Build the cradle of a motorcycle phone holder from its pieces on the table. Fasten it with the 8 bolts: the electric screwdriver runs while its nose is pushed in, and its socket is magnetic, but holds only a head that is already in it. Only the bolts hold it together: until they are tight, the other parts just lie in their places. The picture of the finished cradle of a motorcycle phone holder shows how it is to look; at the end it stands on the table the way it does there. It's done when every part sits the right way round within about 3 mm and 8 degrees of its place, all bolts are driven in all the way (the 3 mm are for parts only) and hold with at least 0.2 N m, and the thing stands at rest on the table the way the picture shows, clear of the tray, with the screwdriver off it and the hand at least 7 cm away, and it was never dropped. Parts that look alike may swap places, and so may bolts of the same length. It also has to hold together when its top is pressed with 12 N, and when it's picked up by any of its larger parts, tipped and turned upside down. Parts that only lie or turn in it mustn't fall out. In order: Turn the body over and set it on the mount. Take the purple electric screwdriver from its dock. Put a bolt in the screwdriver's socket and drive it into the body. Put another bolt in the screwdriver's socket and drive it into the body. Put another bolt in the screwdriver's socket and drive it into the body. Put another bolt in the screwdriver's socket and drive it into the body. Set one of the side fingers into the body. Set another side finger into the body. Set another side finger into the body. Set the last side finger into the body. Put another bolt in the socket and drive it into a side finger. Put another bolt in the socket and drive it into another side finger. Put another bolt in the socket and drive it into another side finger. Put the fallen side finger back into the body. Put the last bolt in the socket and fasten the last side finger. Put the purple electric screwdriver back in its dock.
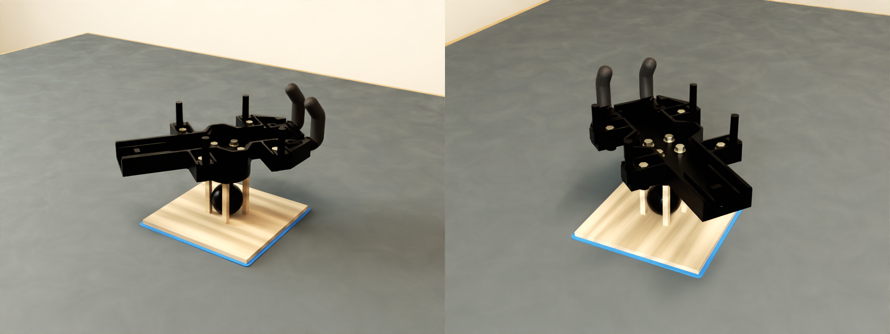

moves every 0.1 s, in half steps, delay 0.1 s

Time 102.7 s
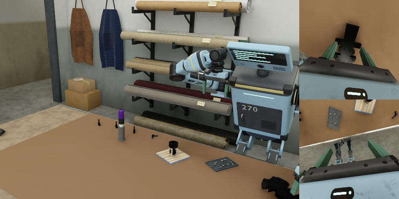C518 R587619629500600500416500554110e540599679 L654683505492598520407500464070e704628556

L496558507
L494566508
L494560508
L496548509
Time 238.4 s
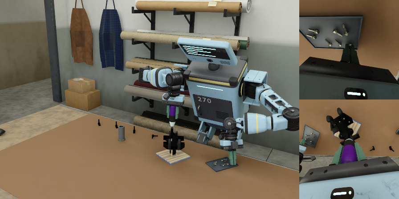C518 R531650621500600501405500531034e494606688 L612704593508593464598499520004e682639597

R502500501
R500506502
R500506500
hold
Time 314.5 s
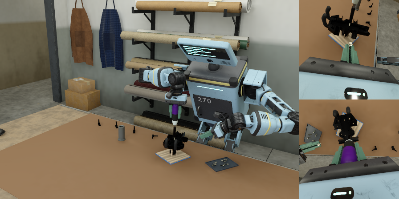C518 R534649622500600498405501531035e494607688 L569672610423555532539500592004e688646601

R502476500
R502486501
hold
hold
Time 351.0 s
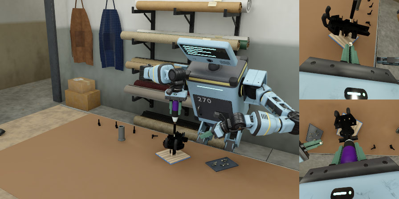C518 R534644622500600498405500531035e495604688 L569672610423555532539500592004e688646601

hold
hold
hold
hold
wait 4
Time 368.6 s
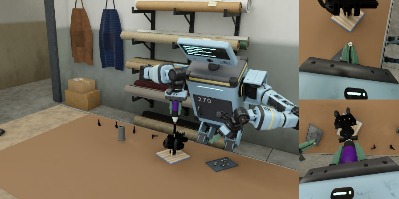C518 R534644622500600498405500531035e495604688 L584679604443581515550519584004e692639601

L560542476449534456500
L556538477453536455500
L554536477456538453500
L554534477460540450500e468494487
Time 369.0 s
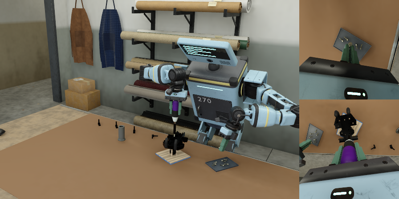C518 R534644622500600498405500531035e495604688 L597688599472596491576527559004e689637599

L553534480464540451500
L545532483471536455500
L536530488479528464500
L521530491489516478500
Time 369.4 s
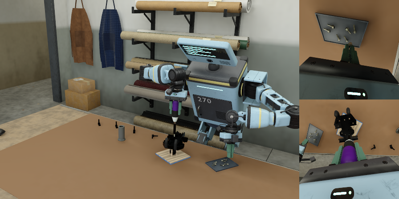C518 R534644622500600498405500531035e495604688 L608696595501595469595508528004e683636597

L507530496496506491500
L502528500
L500522500
L500514500
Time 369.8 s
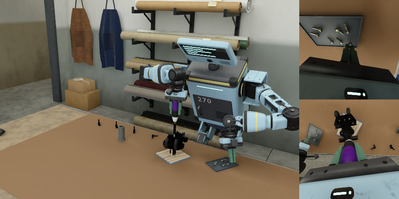C518 R534644622500600498405500531035e495604688 L611702593508593464598499521004e681639597

L500508500500500500514e498496500
L500506500500500500509
L500502500
hold
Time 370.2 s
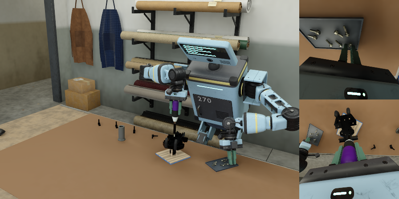C518 R534644622500600498405500531035e495603688 L611704593508593464598499521013e681639597

hold
hold
L500494500
L500472502
L497450503501496506517
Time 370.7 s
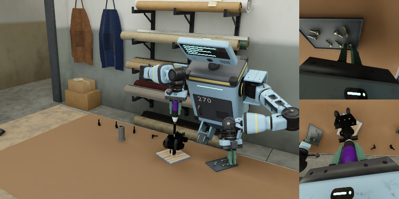C518 R534644622500600498405500531035e495603688 L611704593508593464598499521013e681639597

L478444513509486521500
L458452524518474535500
L439468530526464543500e506498501
L428482535534460550500
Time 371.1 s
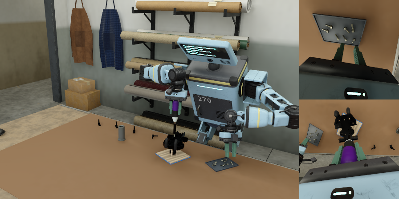C518 R534644622500600498405500531035e495603688 L606693596498595470594512531030e683636597

L423486538538460551500
L423484540542462550500
L424482542546464547500e505522505
L424480542550466546500
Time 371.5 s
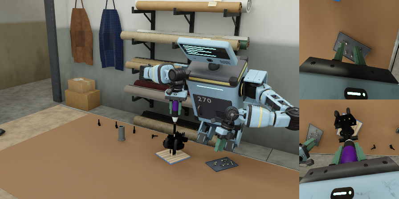C518 R534644622500600498405500531035e495603688 L590689604469595492572529563030e684640598

L420480543554468545500
L418476544555472545500
L418474544555478545500
L421472539553484543500e484544512
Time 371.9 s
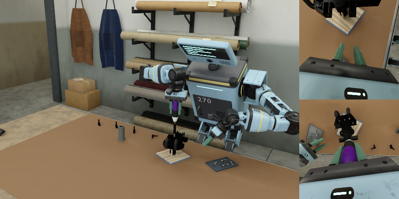C518 R534644622500600498405500531035e495604688 L573684613439578515545519587030e683647600

L435476531541492536500
L454482523529498526500
L478492513513500513500
L493498506
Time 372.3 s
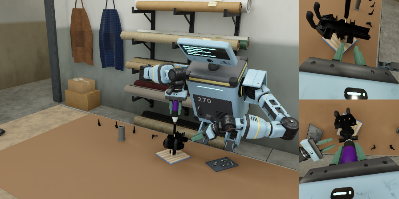C518 R534644622500600498405500531035e495604688 L559679620420552530536500593030e680655602

hold
hold
hold
hold
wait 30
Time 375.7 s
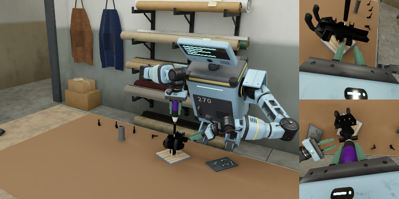C518 R534644622500600498405500531035e495604688 L558679621419550531536500593030e680656602

hold
hold
hold
hold
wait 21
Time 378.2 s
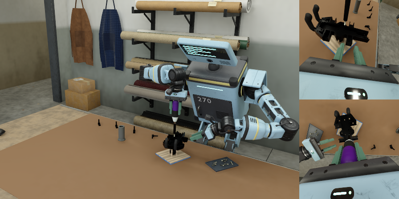C518 R534644622500600498405500531035e495604688 L558679621419550531536500593030e680656602

hold
hold
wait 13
L495504503
L481514508
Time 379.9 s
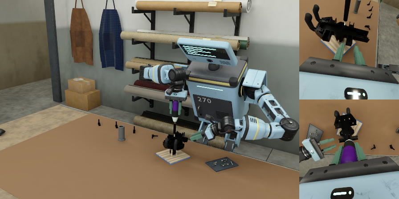C518 R534644622500600498405500531035e495604688 L558679621419550531536500593030e680656602

L472520511
L470518511
L474514510
L479510509
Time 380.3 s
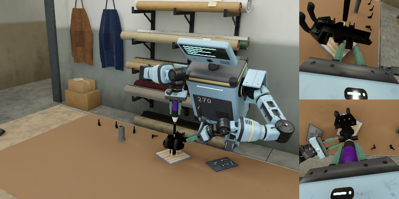C518 R534644622500600498405500531035e495604688 L552683623420550531536500593030e674659602

L485508506
L490506502
hold
L498502500
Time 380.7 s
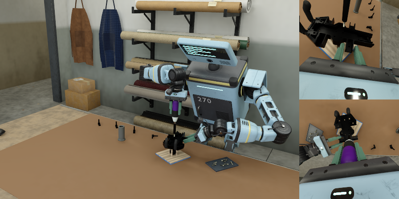C518 R534644622500600498405500531035e495604688 L549684624419551531536500593030e671661602

L500500500502500500470
hold
hold
L500500500
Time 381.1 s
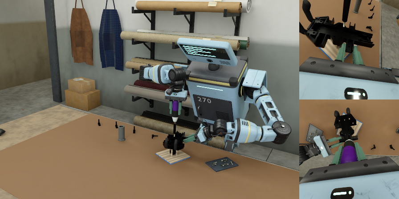C518 R534644622500600498405500531035e495604688 L549685624420550532536499593022e671661602

hold
hold
hold
hold
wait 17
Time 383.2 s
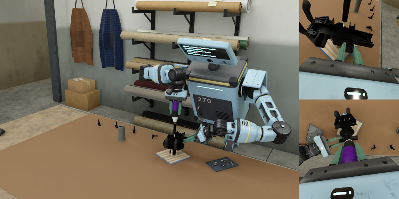C518 R534644622500600498405500531035e495604688 L549685624420550531536499593022e671661602

hold
hold
hold
hold
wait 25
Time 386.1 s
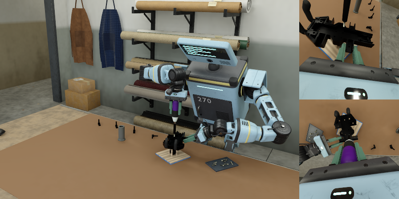C518 R534644622500600498405500531035e495604688 L549685624420550531536499593022e671661602

hold
hold
hold
hold
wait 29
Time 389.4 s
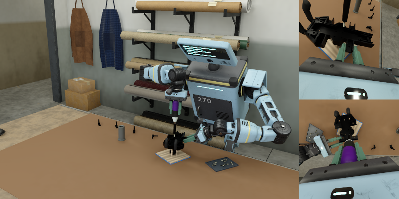C518 R534644622500600498405500531035e495604688 L549685624420550531536499593022e671661602

hold
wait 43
L500500500500498500500
L499500502500494500500
L495500505500490500500
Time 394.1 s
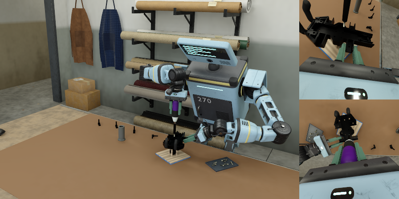C518 R534644622500600498405500531035e495604688 L549685624419550531536499593022e671661602

L494500508500488500500e496522511
L492500510500490500500e494546526
L491498512498490500500e486574546
L492498508500488500500e480592566
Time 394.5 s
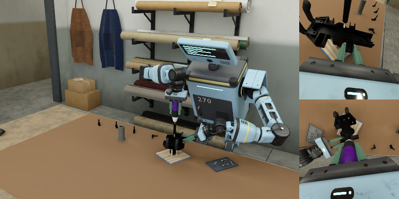C518 R534644622500600498405500531035e495604688 L548685625417551524528499596022e670666605

L493498504500488502500e479586569
L492500502500488502500e477570563
L491500504498488500500e475558559
L493500504500488500500e475550559
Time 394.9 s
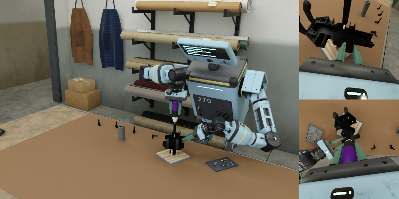C518 R534644622500600498405500531035e495604688 L546684627415551516519499598022e665683619

L493500506500488500500e476542555
L493500506500490500500e476536549
R500498500 L495500503500494500500e482526537
L497500503500496500500
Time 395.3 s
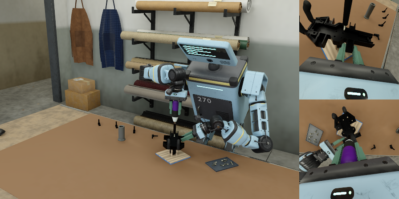C518 R534644622500600498405500531035e495604688 L545684627414551508510500600022e660693631

Le488512521
L497500503500498502500
L497500503500496502500e489512523
Le487510522
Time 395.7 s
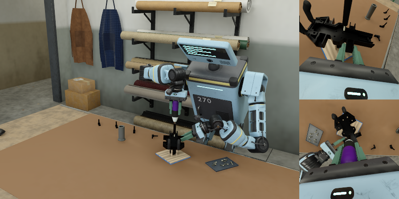C518 R534644622500600498405500531035e495603688 L544685628414550506507500600022e658696636

hold
L500498500500500500500
hold
hold
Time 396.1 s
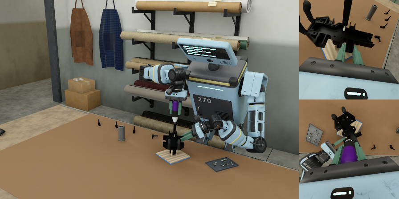C518 R534644622500600498405500531035e495603688 L544685628414550505505500600022e656697638

hold
hold
hold
hold
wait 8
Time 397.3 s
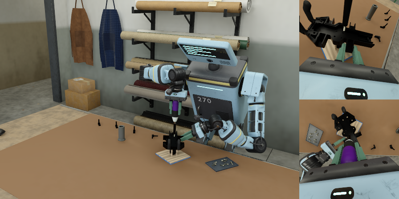C518 R534644622500600498405500531035e495603688 L544684628414551505505499600022e656697638

hold
hold
hold
hold
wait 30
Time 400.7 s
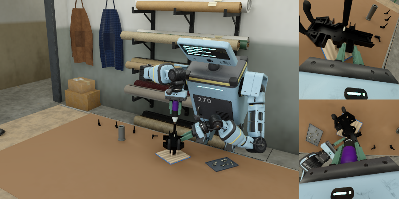C518 R534644622500600498405500531035e495603688 L544684628414551505505499600022e656697638

hold
hold
hold
hold
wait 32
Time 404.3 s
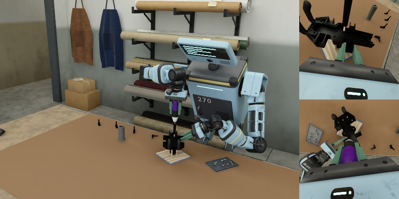C518 R534644622500600498405500531035e495603688 L544684628414550505505499600022e656697638

hold
hold
hold
hold
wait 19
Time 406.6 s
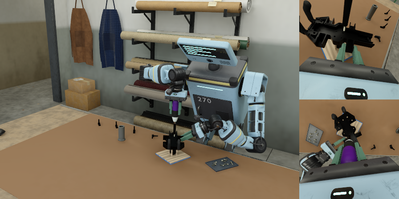C518 R534644622500600498405500531035e495603688 L544684628414550505505499600022e656697638

hold
hold
hold
hold
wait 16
